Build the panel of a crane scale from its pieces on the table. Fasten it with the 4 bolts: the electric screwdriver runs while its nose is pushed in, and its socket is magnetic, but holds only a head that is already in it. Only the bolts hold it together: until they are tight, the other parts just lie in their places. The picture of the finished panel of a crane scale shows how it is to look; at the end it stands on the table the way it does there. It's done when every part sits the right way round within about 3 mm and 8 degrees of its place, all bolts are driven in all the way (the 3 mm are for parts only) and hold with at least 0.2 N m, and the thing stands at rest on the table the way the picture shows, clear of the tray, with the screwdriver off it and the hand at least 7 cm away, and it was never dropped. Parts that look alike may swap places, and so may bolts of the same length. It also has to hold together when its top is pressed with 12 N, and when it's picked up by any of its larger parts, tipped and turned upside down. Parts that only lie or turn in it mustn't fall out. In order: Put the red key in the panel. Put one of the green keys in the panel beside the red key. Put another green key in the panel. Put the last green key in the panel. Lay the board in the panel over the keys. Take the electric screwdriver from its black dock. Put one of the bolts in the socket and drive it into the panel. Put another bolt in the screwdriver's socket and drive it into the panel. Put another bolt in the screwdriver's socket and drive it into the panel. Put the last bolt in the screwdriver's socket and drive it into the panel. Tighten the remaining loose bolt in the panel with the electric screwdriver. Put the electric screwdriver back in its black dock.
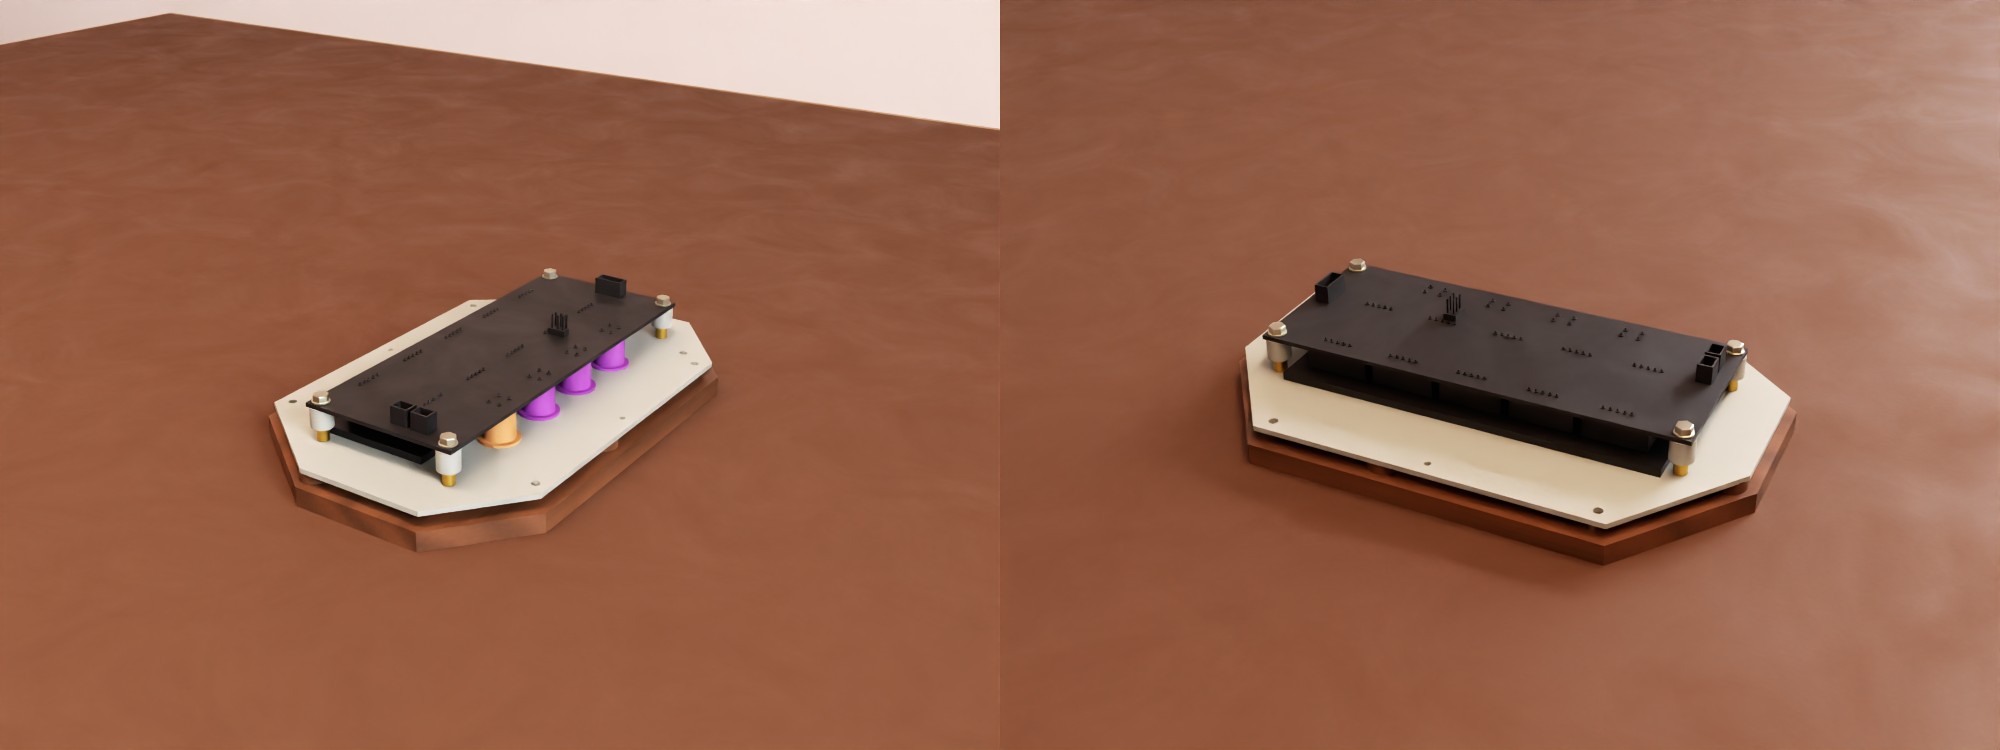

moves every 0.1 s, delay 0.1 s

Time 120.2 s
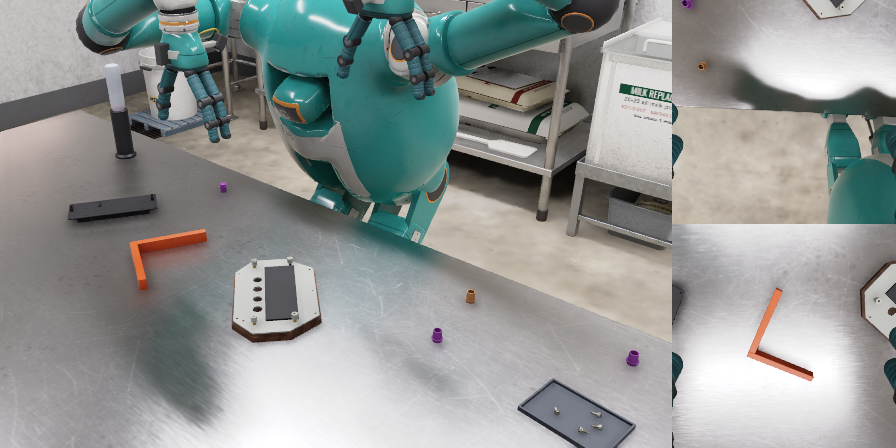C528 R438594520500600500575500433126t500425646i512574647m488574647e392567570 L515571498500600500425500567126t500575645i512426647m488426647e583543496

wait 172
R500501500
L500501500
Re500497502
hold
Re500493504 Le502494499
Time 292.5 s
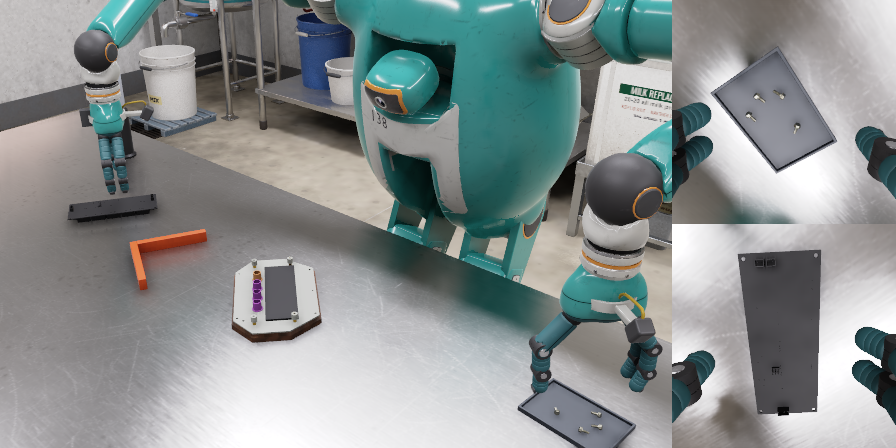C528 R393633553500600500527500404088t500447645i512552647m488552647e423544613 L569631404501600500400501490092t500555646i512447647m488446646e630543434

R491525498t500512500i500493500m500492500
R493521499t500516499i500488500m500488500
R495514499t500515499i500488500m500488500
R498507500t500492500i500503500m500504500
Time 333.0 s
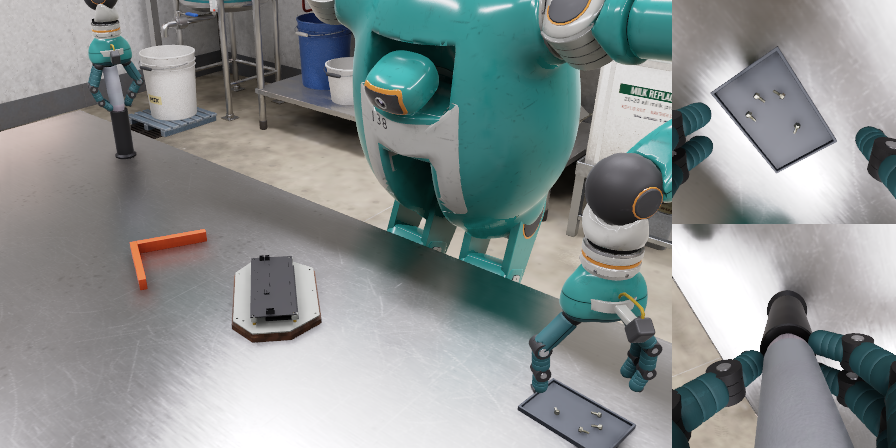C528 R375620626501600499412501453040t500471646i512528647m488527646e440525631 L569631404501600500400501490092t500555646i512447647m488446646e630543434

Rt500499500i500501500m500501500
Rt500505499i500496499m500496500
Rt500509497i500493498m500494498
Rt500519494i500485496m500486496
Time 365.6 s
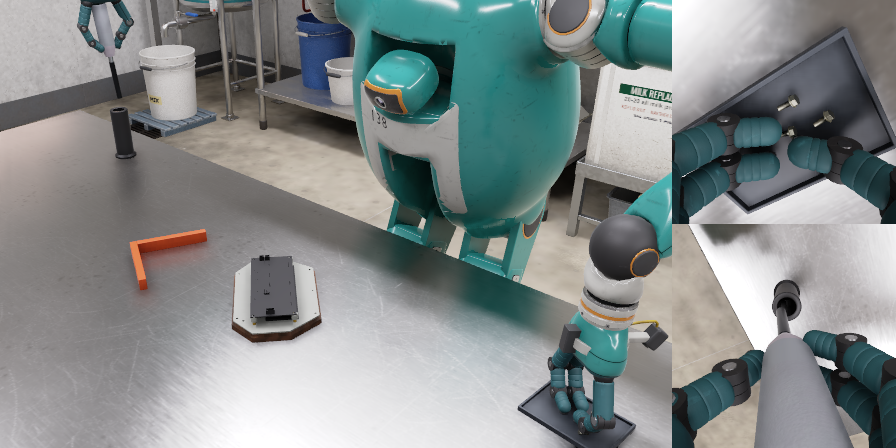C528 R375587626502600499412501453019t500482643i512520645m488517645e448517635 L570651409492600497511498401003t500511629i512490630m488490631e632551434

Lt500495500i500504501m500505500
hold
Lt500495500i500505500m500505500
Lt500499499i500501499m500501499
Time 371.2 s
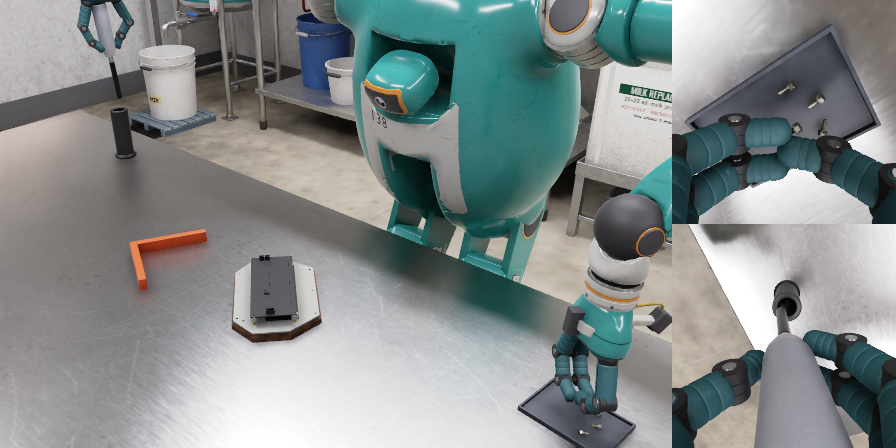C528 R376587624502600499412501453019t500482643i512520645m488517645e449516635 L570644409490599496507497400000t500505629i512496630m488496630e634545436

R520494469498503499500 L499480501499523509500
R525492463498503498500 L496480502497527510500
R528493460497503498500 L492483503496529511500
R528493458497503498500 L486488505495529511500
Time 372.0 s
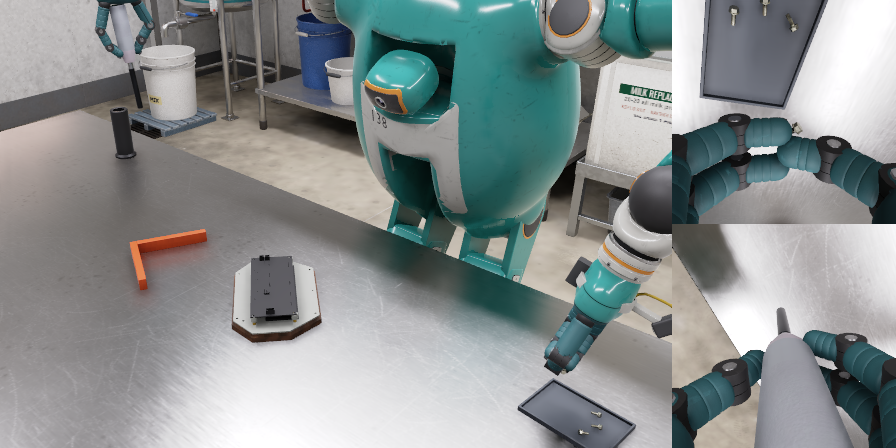C528 R398582589506599492408503462019t500482643i512520645m488517645e455511637 L558633413459591504435474429000t500505629i512496630m488496630e637538440

R527495458497503498500 L476497508490527513500
R528495458497503498500 L476497508488527513500
R528495458497503498500 L475498509487526514500
R528494457496503498500 L474497509486525514500
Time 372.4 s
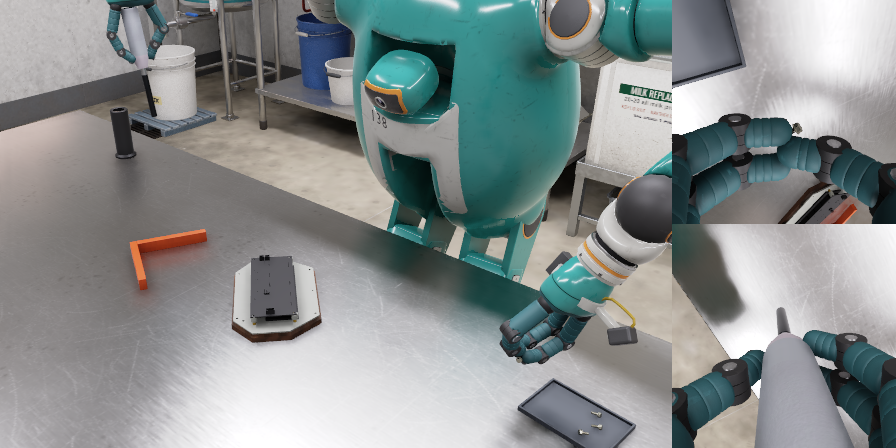C528 R410580571508599488406503466019t500483643i512520645m488517645e453512635 L547631417445583508421451464000t500505629i512496630m488497630e636542438

R527494456496504498500e483511493 L475497508485524514500
R527494456497504498500 L475497508484524514500
R527494456497503497500 L475498509483523514500
R528496457497503497500 L475498509482522515500e498522498
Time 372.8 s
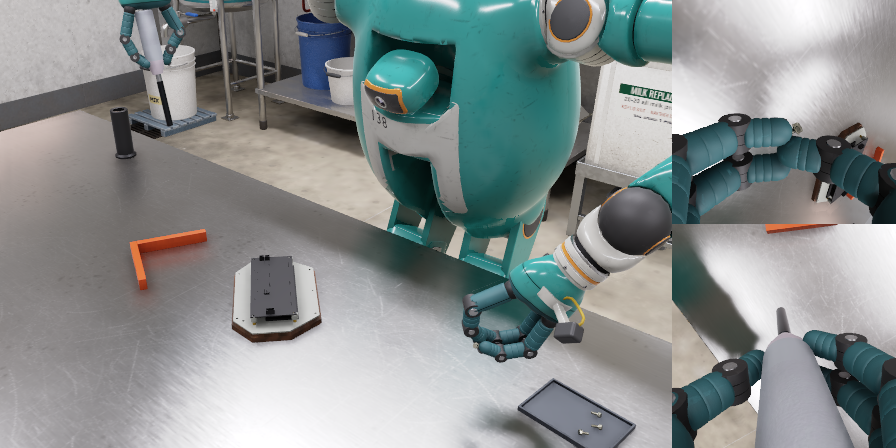C528 R420578554510598483405504470019t500483643i512520645m488517645e444517631 L537630421433574512426433501000t500505629i512496630m488497630e636550437

R528497458497503498500 L475498508481521516500
R528498458497504498500 L475497508480520515500
R528500457497504497500 L475498509480519515500
R528500456497503497500 L474497508479518516500
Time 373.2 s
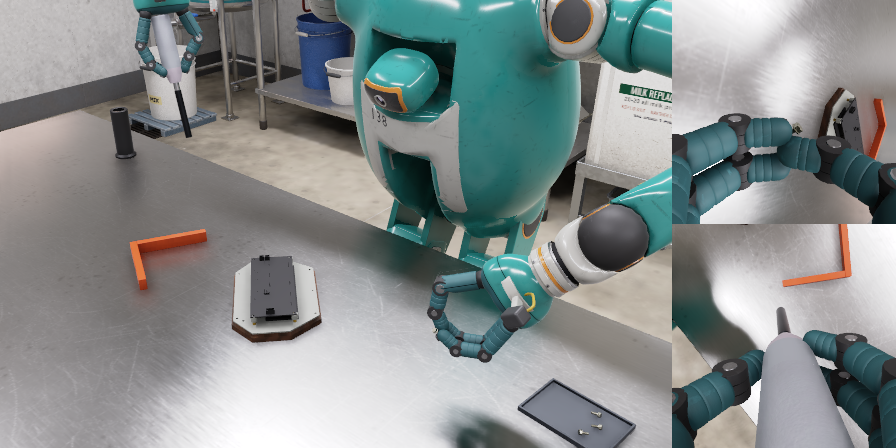C528 R433577536512597479403507475019t500483643i512520645m488517645e430527620 L526629424422561515449425541000t500505629i512496630m488497630e635563437

R528501456497503497500 L474498508479517516500
R529502456497503498500 L473498509478517516500
R529504456498503498500 L472498510477516517500
R529504456498504497500e485516448 L469499511480513515500
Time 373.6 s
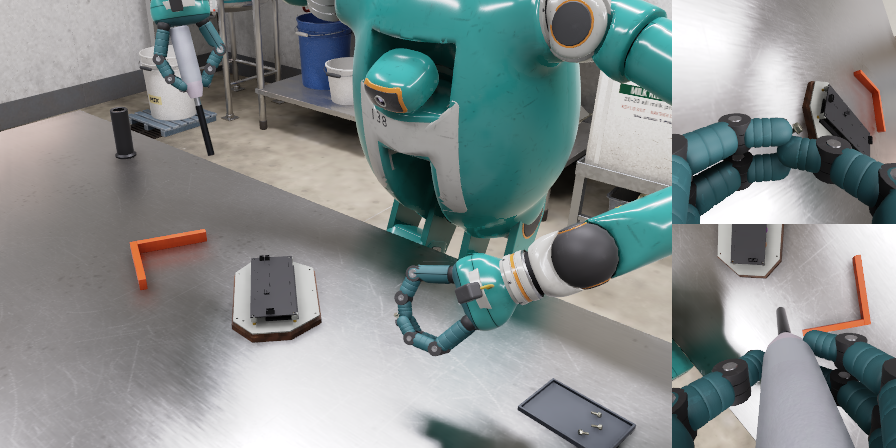C528 R445578516514596475403509479019t500483643i512520645m488517645e419539599 L514627428414547519481434573000t500505629i512496630m488497630e632581440

R529503457497504497500 L466499511484510512500
R528502457497503498500 L469498510490506507500
R527503457497503498500 L478499508496502503500
R527504457497503497500 L488501505
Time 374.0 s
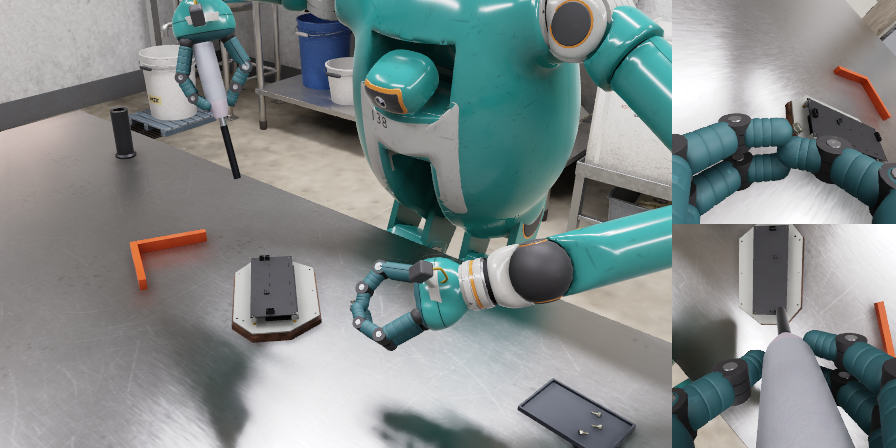C528 R457580497517594471402512484019t500483643i512520645m488517645e416544577 L501627433410538522500449586000t500505629i512496630m488497630e623590440

R527502458497503497500
R528502458497503497500
R529503458497504498500
R529503457497504498500 L500500500
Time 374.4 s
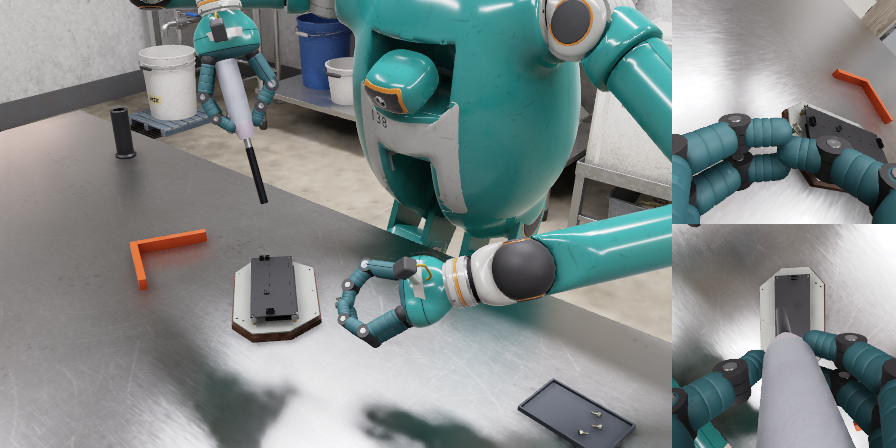C528 R469582478519592467402516488018t500483643i512520645m488517645e419548556 L499627434410537522500449586000t500505629i512496630m488497630e622591439

R528502458497503498500
R527503460497503497500e517501462
R526502462497503497500
R520501470498502498500
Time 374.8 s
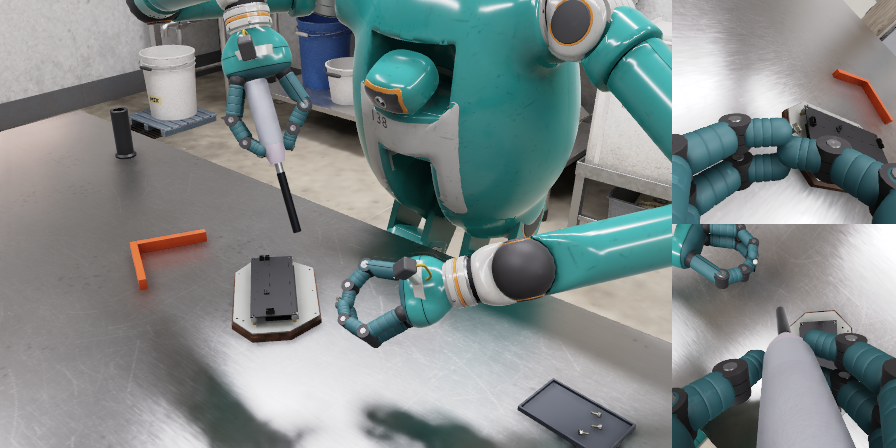C528 R481583460521591463402519492018t500483643i512520645m488517645e427549539 L499627434410537522500449586000t500505629i512496630m488497630e622591439

R513500480498502499500
R505500490
R501500497
hold
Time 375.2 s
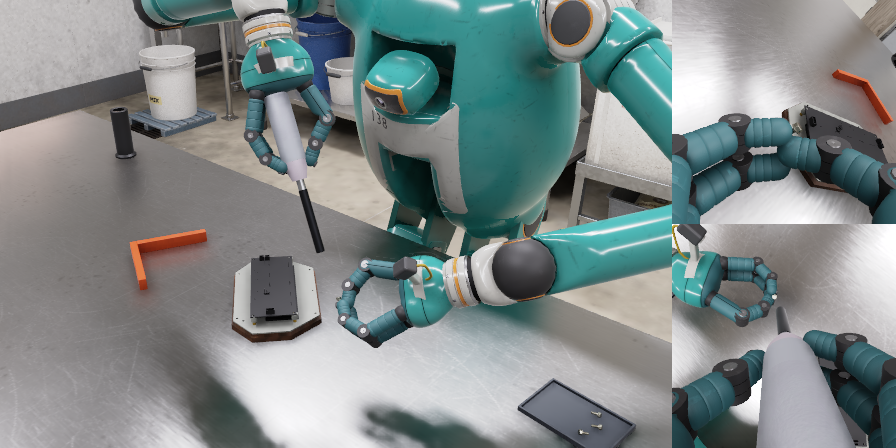C528 R485584453521590461402520494018t500483643i512520645m488517645e430549534 L499627434410537522500449586000t500505629i512496630m488497630e622591439

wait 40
Rm500479491
hold
hold
hold
hold
hold
hold
hold
hold
hold
hold
hold
hold
hold
hold
hold
hold
hold
hold
R501500499501501500500
R504503497502505499500
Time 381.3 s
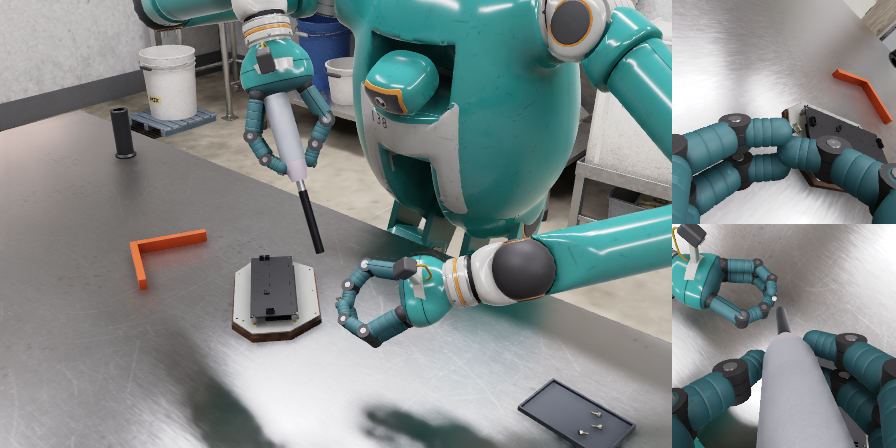C528 R485584452521590461402520495018t500483643i512520645m488517645e430549534 L499627434410537522500449586000t500505629i512496630m488497630e622591439

R507507494503509497500
R511513491505514496500
R512515489506516495500
R510512491505514496500
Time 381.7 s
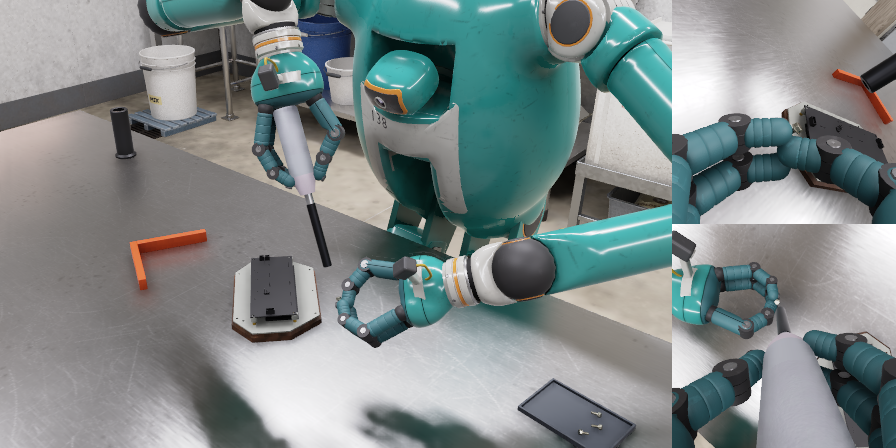C528 R490590448519591464405526517018t500483643i512520645m488517645e434551528 L499627434410537522500449586000t500505629i512496630m488497630e622591439

R506508494503510498500
R503503497501505499500
hold
hold
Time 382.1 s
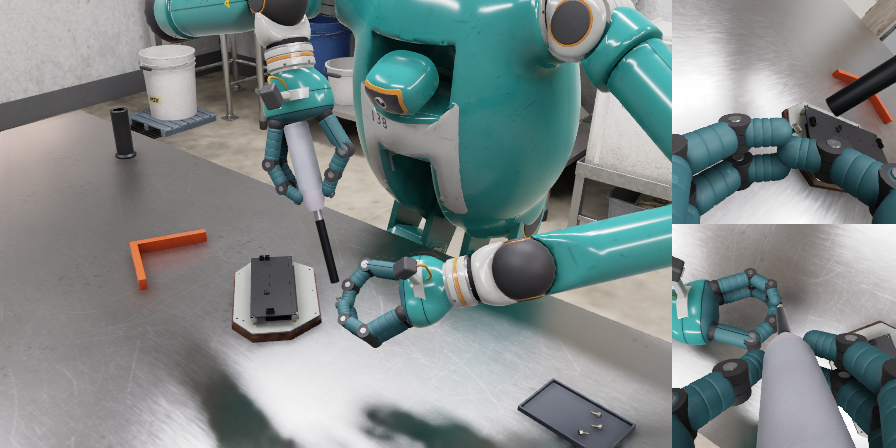C528 R491591447518592464407527523018t500483643i512520645m488517645e436552526 L499627434410537522500449586000t500505629i512496630m488497630e622591439

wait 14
L500498500
L500496501
L499494502
L499493502
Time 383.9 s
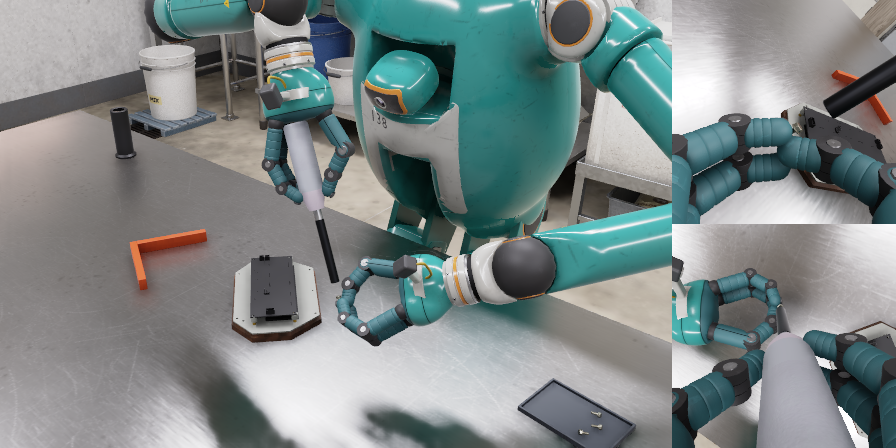C528 R491591447518592464407527523018t500483643i512520645m488517645e436552526 L499626434410537522500449586000t500505629i512496630m488497630e623589439

L499493502
L499495503
L499496502
L499496501499499500500
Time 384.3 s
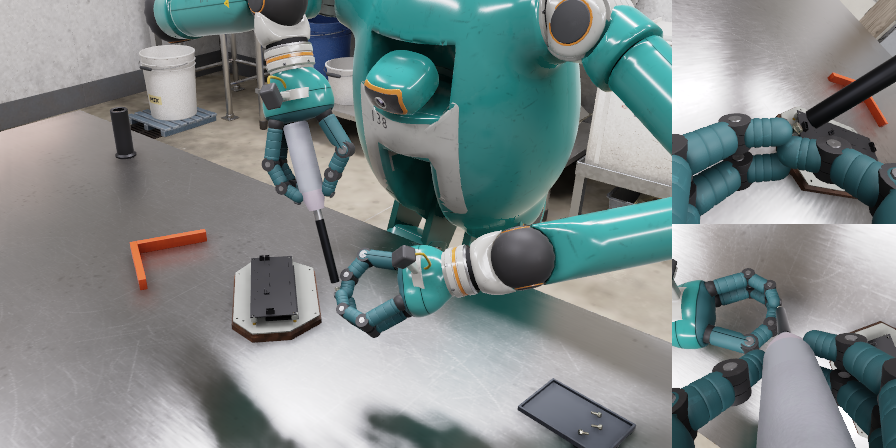C528 R491591447518592464407527523018t500483643i512520645m488517645e436552526 L498623435410537522500449586000t500505629i512496630m488497630e623588438

hold
L500498501
hold
L500499500
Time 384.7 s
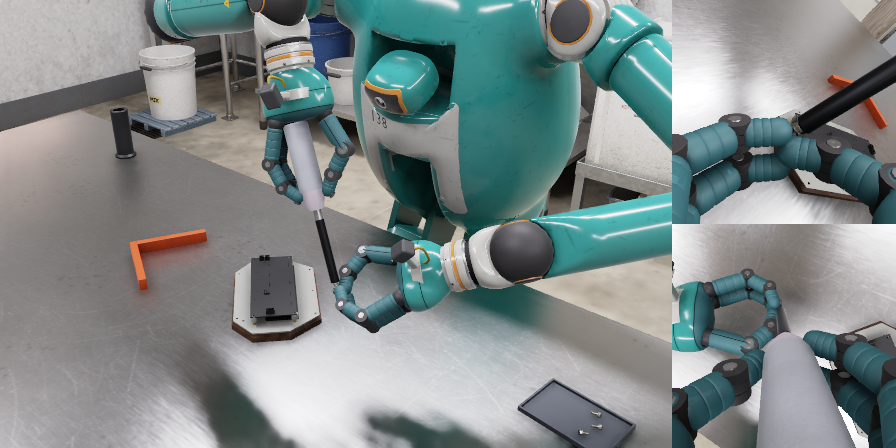C528 R491591447518592464407527523018t500483643i512520645m488517645e436552526 L498622435410538521499449586000t500505629i512496630m488497630e623586437

hold
L500500501
L500500502
hold
hold
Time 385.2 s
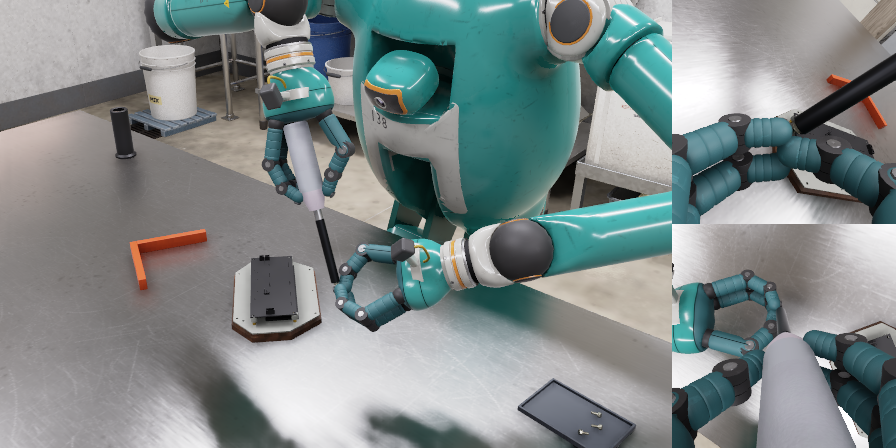C528 R491591447518592464407527523018t500483643i512520645m488517645e436552526 L498622436410538521499450586000t500505629i512496630m488497630e623586437

hold
L499500499
hold
hold
L500499500
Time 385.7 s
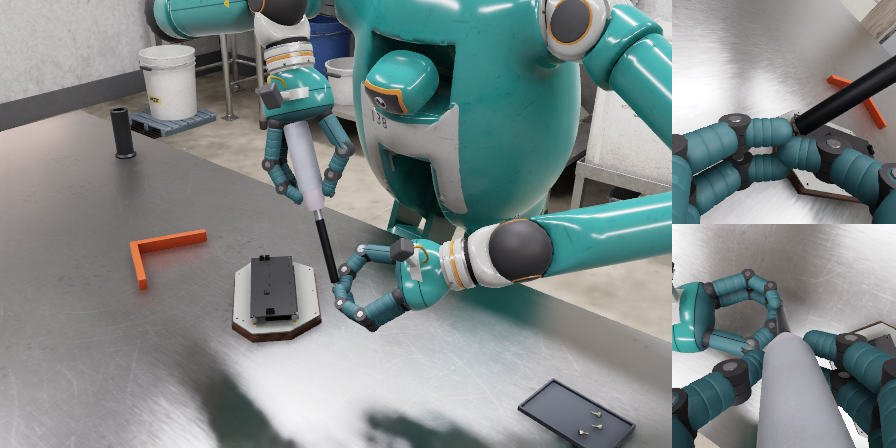C528 R491591447518592464407527523018t500483643i512520645m488517645e436552526 L498622435410538521499449586000t500505629i512496630m488497630e623586437

L501499500
L501499501
L501500501
L500500500
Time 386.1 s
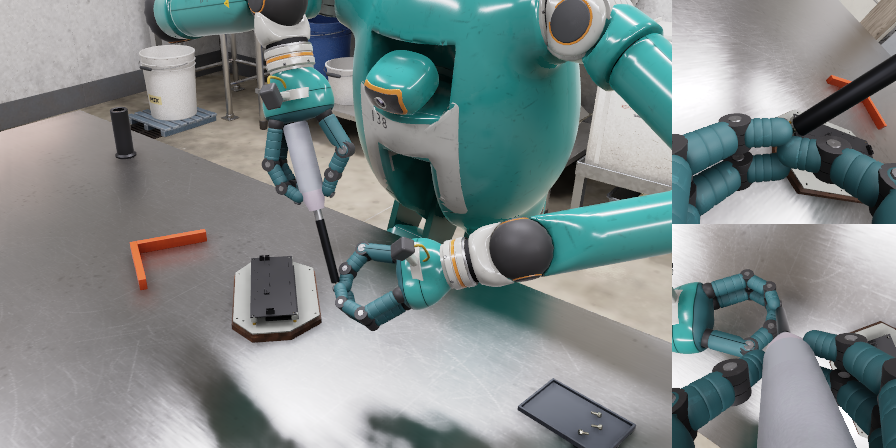C528 R491591447518592464407527523018t500483643i512520645m488517645e436552526 L498622436410538521499450586000t500505629i512496630m488497630e623586437

Lm500502499
hold
L500499501
hold
hold
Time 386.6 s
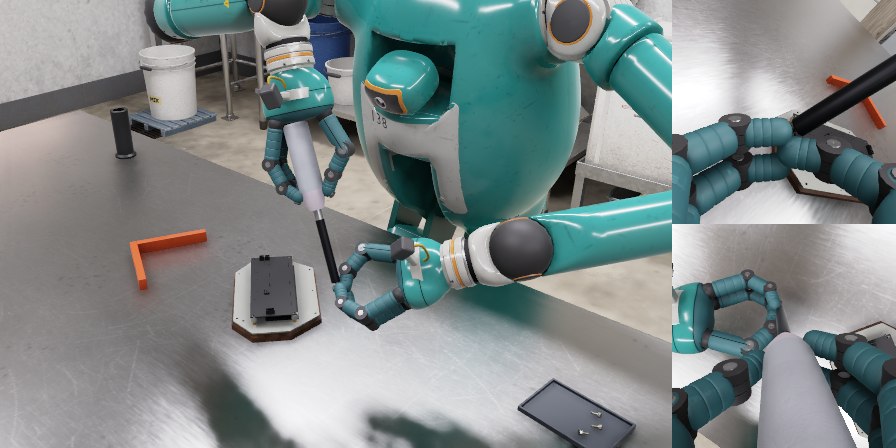C528 R491591447518592464407527523018t500483643i512520645m488517645e436552526 L498622436410538521499449586000t500505629i512496630m488497630e623586437

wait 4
L500500500t500498499
L500501500i500501499m500501499
L501502499t500499499
L501504498
L501505498
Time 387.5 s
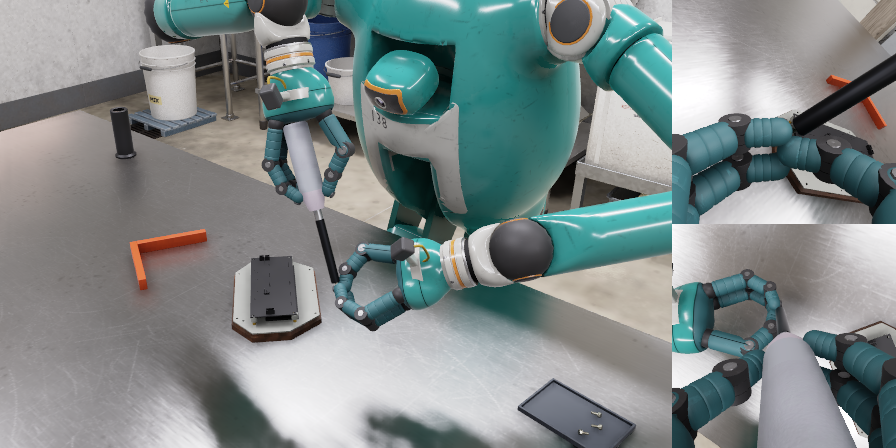C528 R491591447518592464407527523018t500483643i512520645m488517645e436552526 L498623435410537521499449586000t500505629i512496630m488496630e623586437

L502506498t500499500m500501500
L502506498i500500501
L502505498
L501504499t500499500m500501500
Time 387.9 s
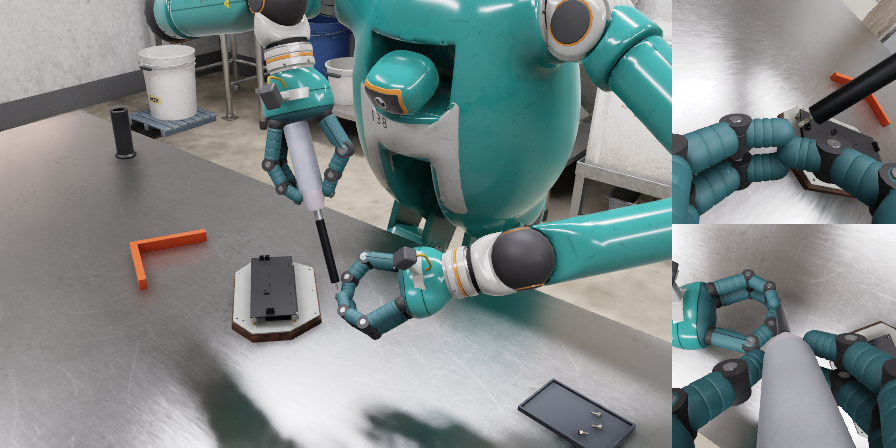C528 R491591447518592464407527523018t500483643i512520645m488517645e436552526 L499625434410537521499449586000t500505629i512496630m488496631e623589438

Lt500499500
Lt500499500
Lm500501499
hold
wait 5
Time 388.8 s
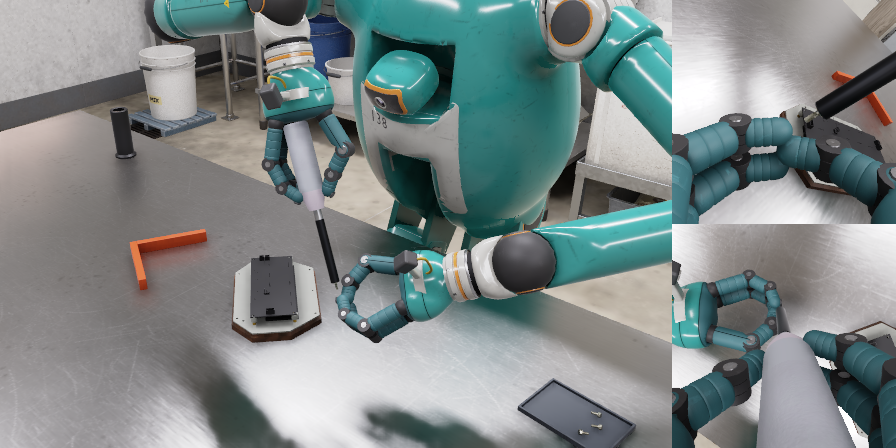C528 R491591447518592464407527523018t500483643i512520645m488517645e436552526 L499625434410538521499449586000t500505630i512496631m488496631e623589438

hold
hold
hold
hold
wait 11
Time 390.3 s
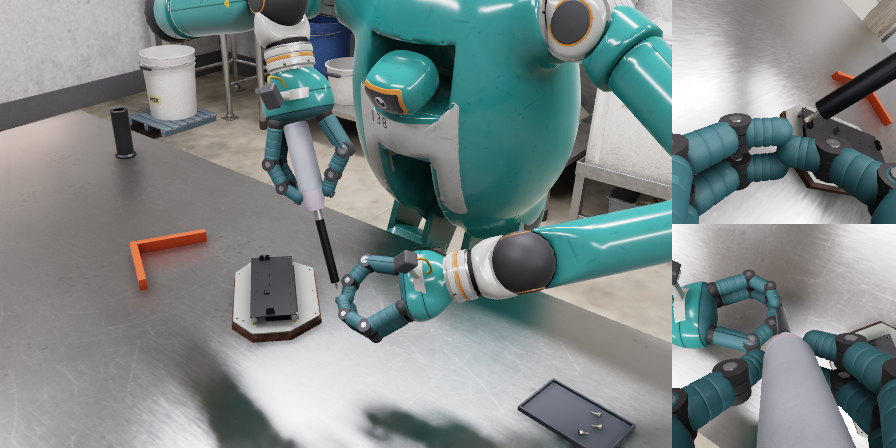C528 R491591447518592464407527523018t500483643i512520645m488517645e436552526 L499626434410538521499449586000t500505630i512496631m488496631e623589438

hold
hold
hold
hold
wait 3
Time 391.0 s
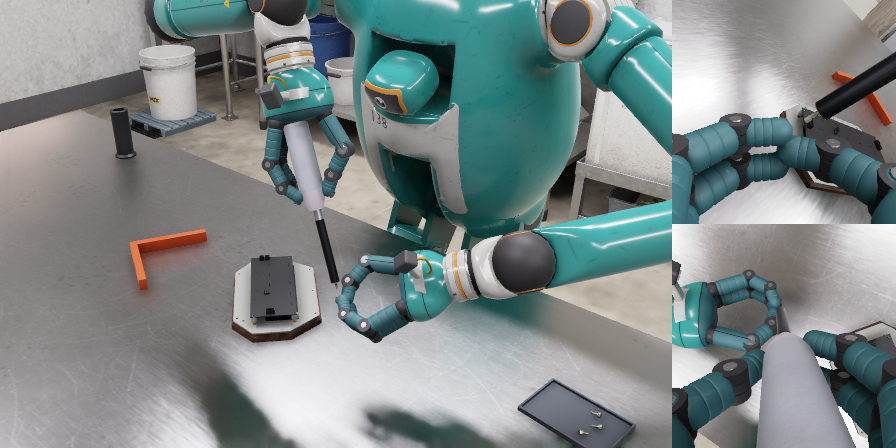C528 R491591447518592464407527523018t500483643i512520645m488517645e436552526 L499626434410538521499449586000t500505630i512496631m488496631e623589438

hold
hold
hold
hold
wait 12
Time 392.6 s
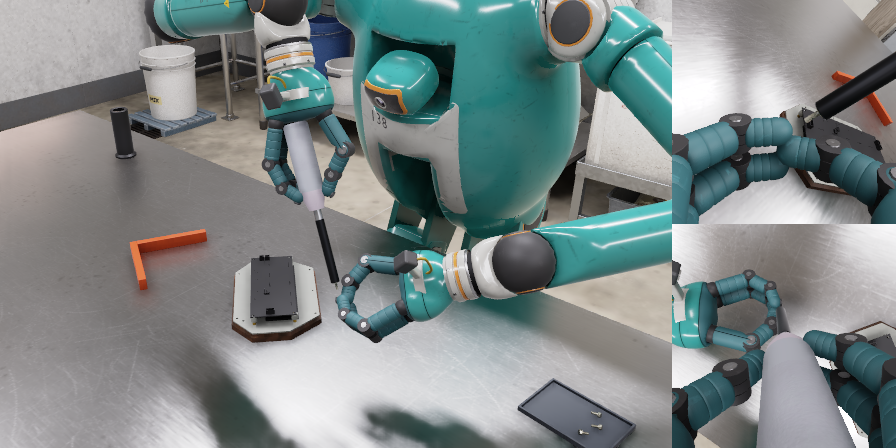C528 R491591447518592464407527523018t500483643i512520645m488517645e436552526 L499626434410538521499449586000t500505630i512496631m488496631e623589438

hold
hold
hold
hold
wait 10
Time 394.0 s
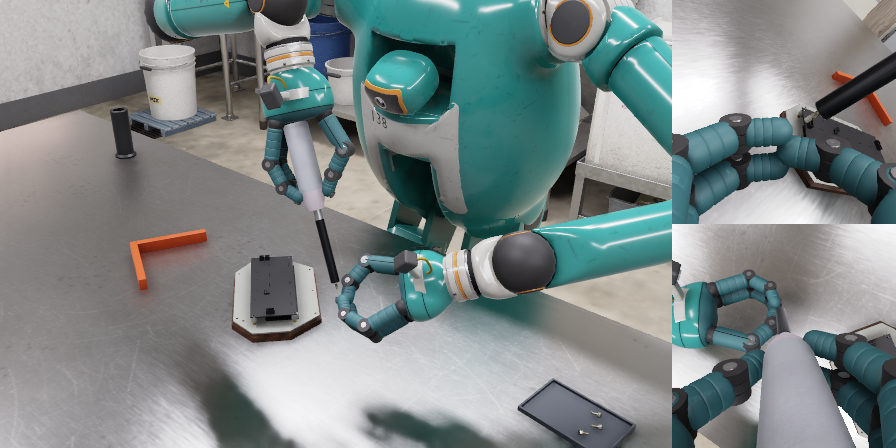C528 R491591447518592464407527523018t500483643i512520645m488517645e436552526 L499626434410538521499449586000t500505630i512496631m488496631e623589438

R500499503501499501500 L502500499502499499500t500498499i500501499m500502499
R498497509502498502500 L507500498505497497500t500495496i500504497m500505497
R495496517503496504500 L513499497510494493500t500492494i500507496m500507495
R493497528504492506500 L520499496516490488500t500492494m500507495e510463489
R491500537506489508500 L524499495521487485500t500494496i500504498m500506497
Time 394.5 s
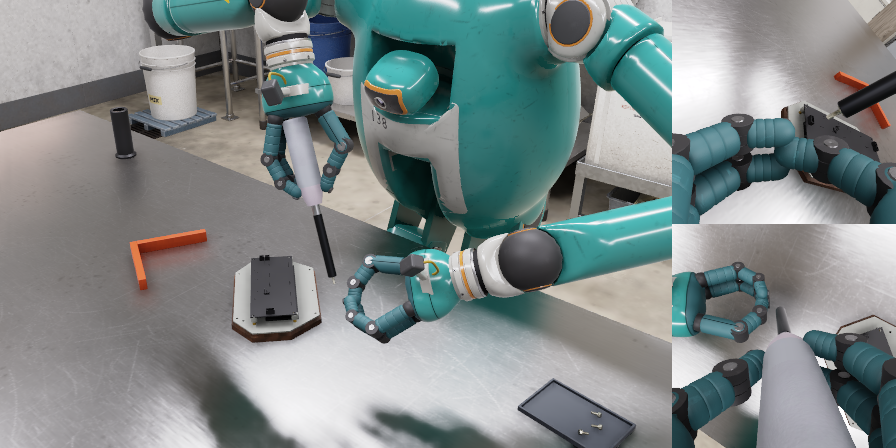C528 R489590454515594469404521518018t500483643i512520645m488517645e434550529 L504626433412544519486438577000t500502628i512499629m488497630e626580436

R489506541508488509500e488492516 L526499494523485485500t500497498i500502499m500504498
R489511542509487508500 L526500493522484485500t500498499i500501500
R490514543509487508500 L527502493522483484500t500502500i500497500m500500499
R489515543509487508500 L527503492521481484500t500506501i500493501m500495500
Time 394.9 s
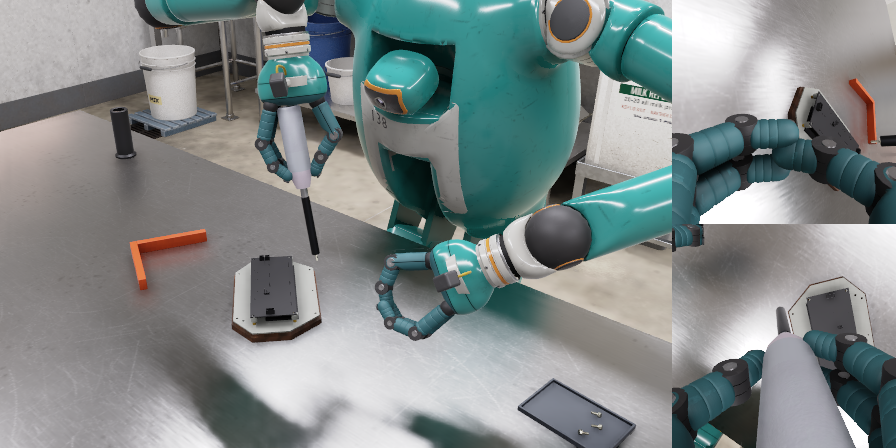C528 R485594470509598480401510503018t500483643i512520645m488517645e429549536 L514626430419556516459425552000t500503628i512499629m488497630e630562434

R488514542509487509500 L527502491521480484500t500510502i500489502m500491501
R488514541509487508500 L527502491520480485500t500508502i500492502m500493501
R490513539508488508500 L526503491519479485500t500507501i500493501m500494501
R493512533507491506500 L526503491518477485500
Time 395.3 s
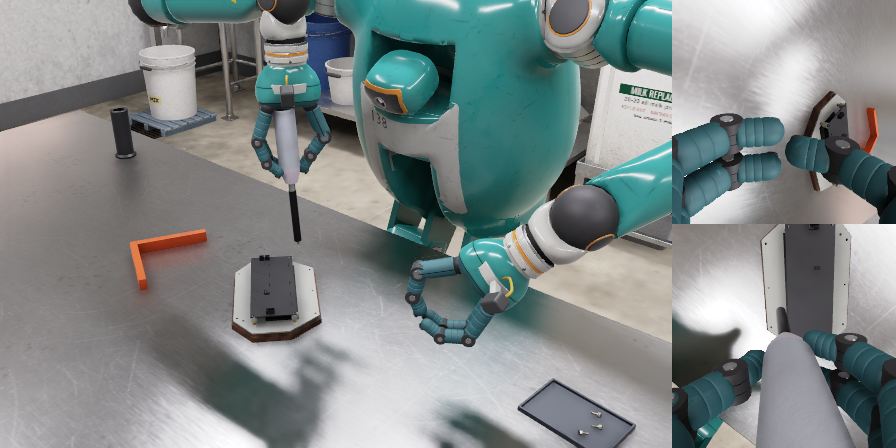C528 R480601491498600495402497482018t500483643i512520645m488517645e425549542 L527628426431571512429430507006t500512630i512489631m488489631e632550434

R496513520504495504500 L526502491517476486500
R498511508502497502500 L527503491517476486500
R499506501 L527504491516475486500
R500501500 L527504490514474486500
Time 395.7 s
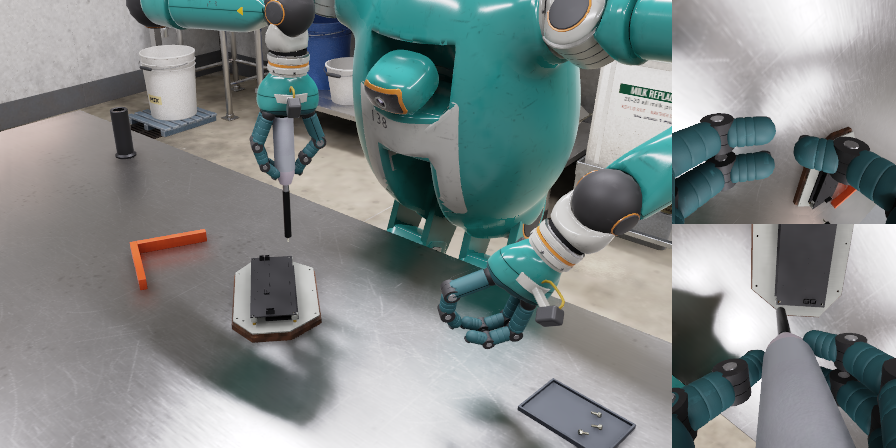C528 R478606496494600498403494477018t500483643i512520645m488517645e424551544 L539629422443582507422449464010t500514630i512487631m488487631e634542436

L527503491513474487500
L527503491512473488500
L526504491511472488500
L526504491510472487500
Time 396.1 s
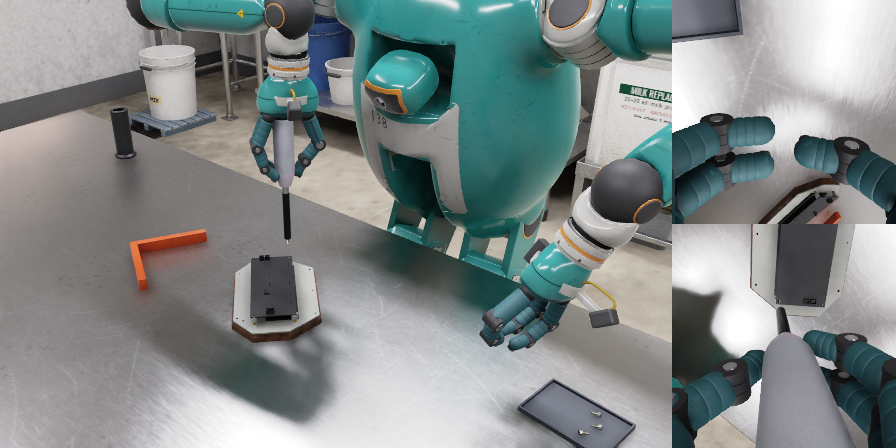C528 R479606496494600499403494477018t500483643i512520645m488517645e424551544 L550631418455589503433469432010t500515630i512487631m488487631e635538438

L526503492509471488500
L526503492507470489500
L527504492506470489500
L527505491505470489500
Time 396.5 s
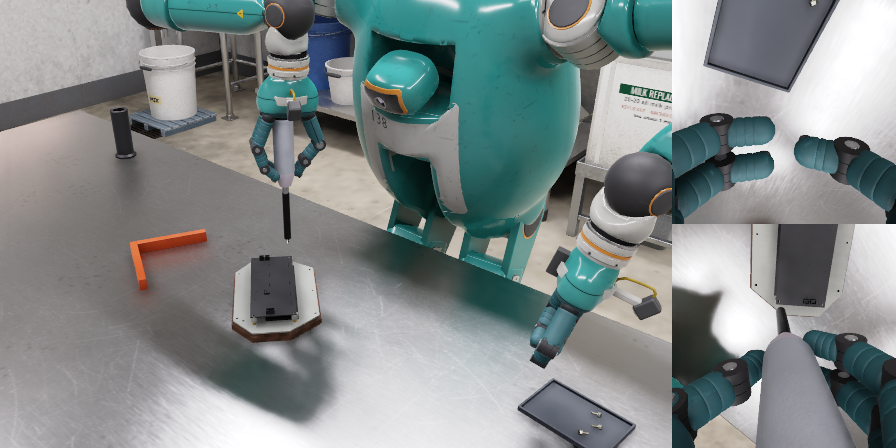C528 R479606496494600499403494477018t500483643i512520645m488517645e424551544 L561632414471596499466488407010t500515630i512487631m488487631e636535440

L526507490504470489500
L523513491504472490500
L518524493503478492500
L512530495502485494500e493516491
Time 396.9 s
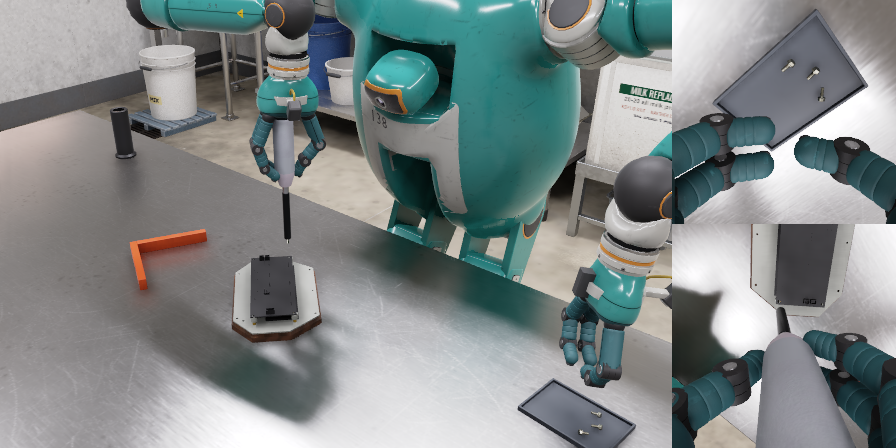C528 R479605496494600499403494477018t500483643i512520645m488517645e424551544 L572637410487599496506497400010t500515630i512487631m488487631e636538438

Re500497500 L505525498
L500516499500498499500
L500504498
hold
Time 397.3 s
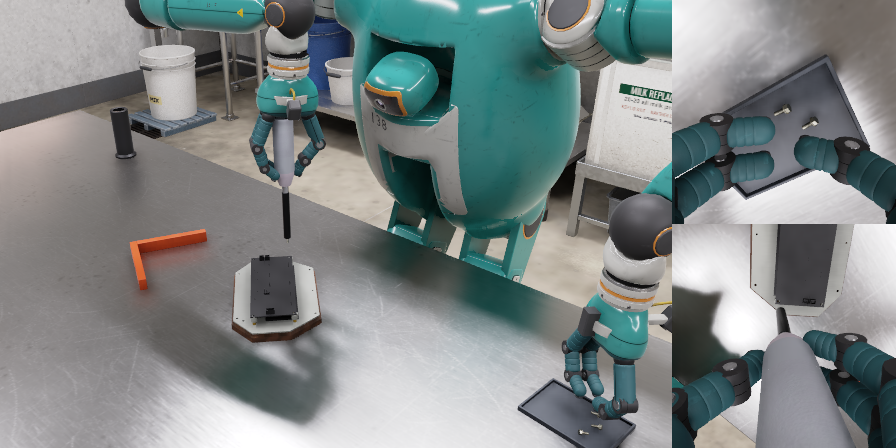C528 R479606496494600499403494477018t500483643i512520645m488517645e424550544 L575647409492600496516498401010t500515630i512487631m488487631e633543436

hold
L499498499
hold
hold
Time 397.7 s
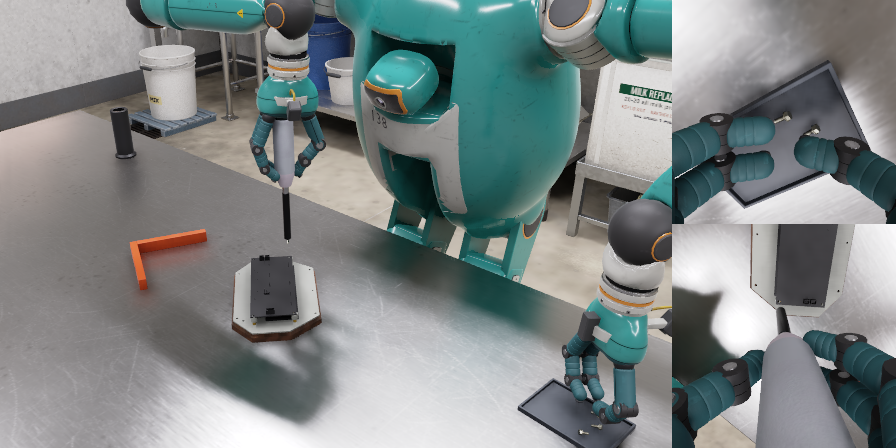C528 R479606496494600499403494477018t500483643i512520645m488517645e424550544 L574647409492600496515497401010t500515630i512487631m488487631e634543436

hold
hold
hold
hold
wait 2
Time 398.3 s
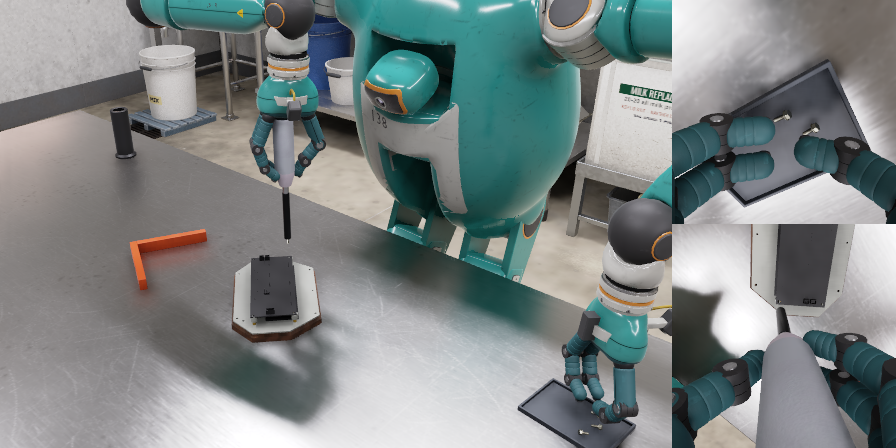C528 R479606496494600499403494477018t500483643i512520645m488517645e424550544 L574646409492600496515497401010t500515630i512487631m488487631e634543436

hold
hold
hold
hold
hold
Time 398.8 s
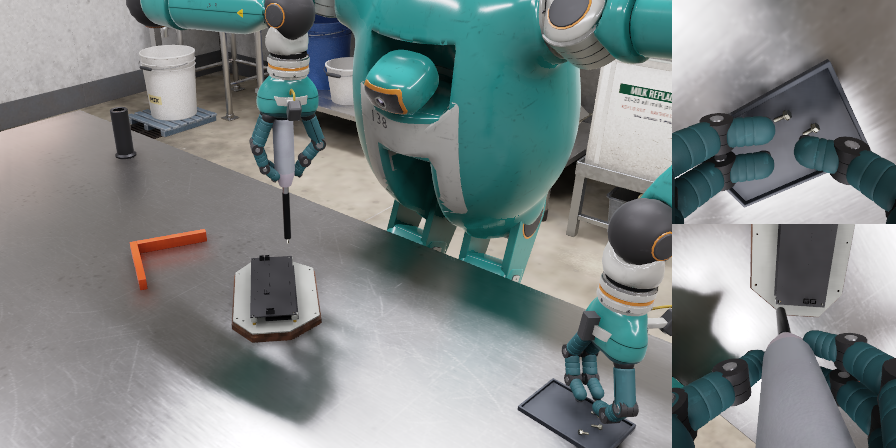C528 R479606496494600499403494477018t500483643i512520645m488517645e424550544 L574646409492600496515497401010t500515630i512487631m488487631e634543436

hold
hold
hold
hold
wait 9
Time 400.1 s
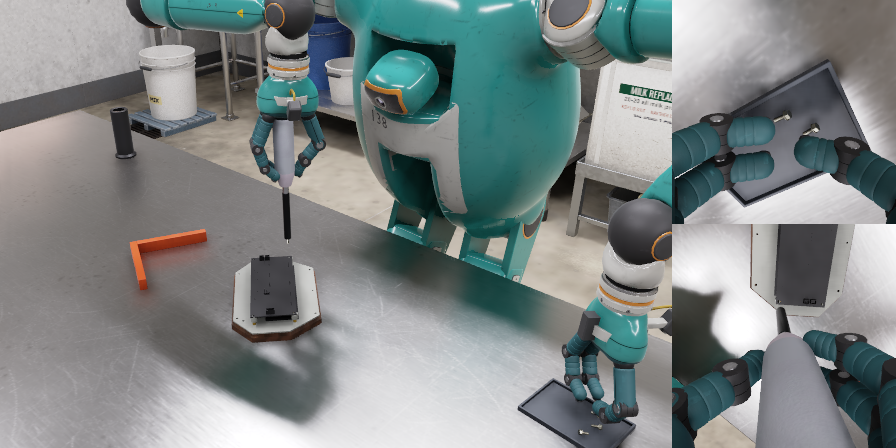C528 R479606496494600499403494477018t500483643i512520645m488517645e424550544 L574646409492600496515497401010t500515630i512487631m488487631e634543436

hold
hold
hold
hold
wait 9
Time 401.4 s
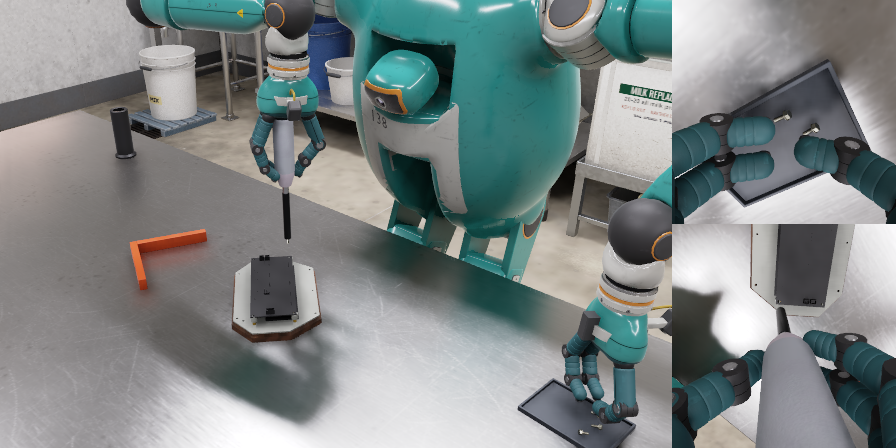C528 R479606496494600499403494477018t500483643i512520645m488517645e424550544 L574646409492600496515497401010t500515630i512487631m488487631e634543436

hold
hold
hold
hold
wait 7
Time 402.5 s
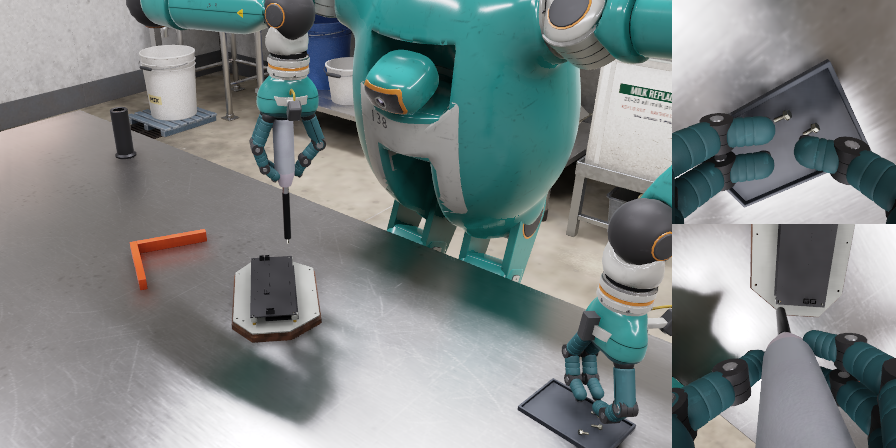C528 R479606496494600499403494477018t500483643i512520645m488517645e424550544 L574646409492600496515497401010t500515630i512487631m488487631e634543436

hold
hold
hold
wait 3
R500501499
